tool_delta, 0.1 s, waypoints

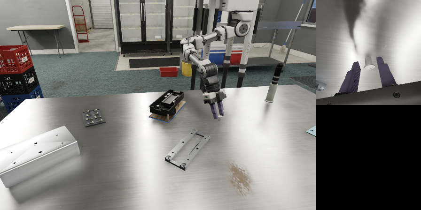R 298 490 809, 24 91 -33, 83 -1 56, 34. Base. Camera 520, 0 47 88, 100 1 0

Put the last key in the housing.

R494500502501524498500 B500500500
